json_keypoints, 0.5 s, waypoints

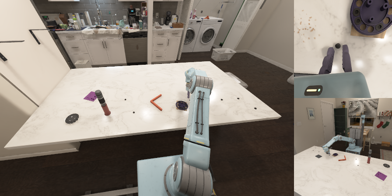R 596 -261 799, -49 3 -87, 7 100 0, 23. Base. Camera 21 175 1396, 71 -8 -70, -12 -99 0
{"arm": {"points": [655.1, -264.9, 903.7, 594.6, -282.6, 799.3, 597.6, -239.7, 799.2]}, "base": [0.0, 0.0, 0.000]}

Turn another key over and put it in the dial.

{"arm": {"points": [647.8, -256.4, 891.6, 589.2, -288.8, 789.7, 581.4, -246.5, 789.9]}}
